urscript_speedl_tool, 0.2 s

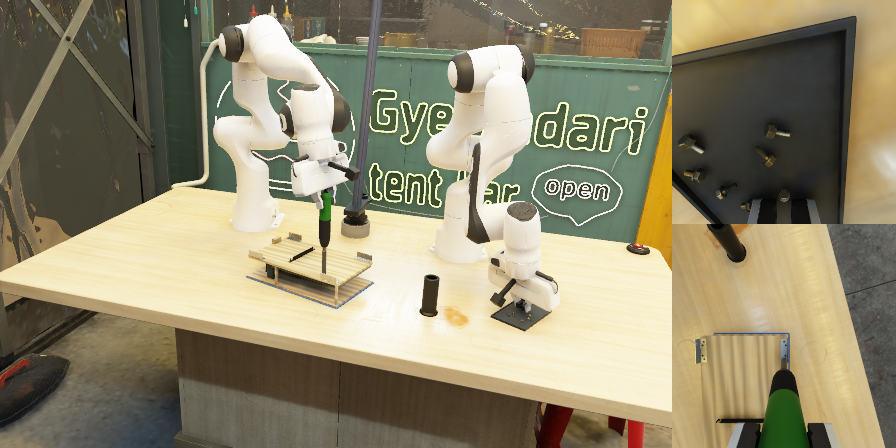R -11 439 1360, 19 97 -13, -55 0 -83, 30. L 513 699 1339, 19 97 13, -57 0 82, 9. Camera 717, 1 34 94, 100 -3 0

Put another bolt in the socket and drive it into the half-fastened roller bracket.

speedl(in_tool([0.001, -0.013, 0.006, 0.00, 0.00, 0.00]), a=5) # right
rq_move(255) # right
speedl(in_tool([-0.001, 0.000, 0.000, -0.02, 0.01, -0.02]), a=5) # left
rq_move(254) # left
